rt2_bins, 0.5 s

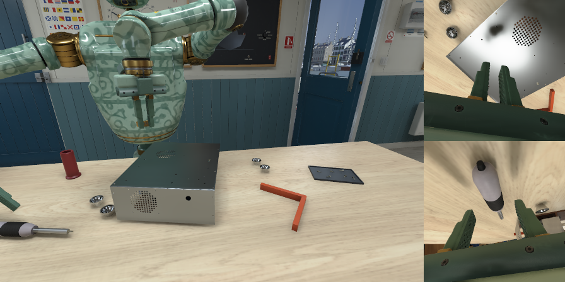R 519 -309 55, 20 62 -76, -95 31 1, 60. L 460 31 229, 0 0 -100, -32 95 0, 16. Base. Camera 992 73 364, -91 23 -35, 25 97 -1

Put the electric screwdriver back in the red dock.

0 128 128 115 128 128 128 115 128 128 128 128 128 128 219 128 128 128
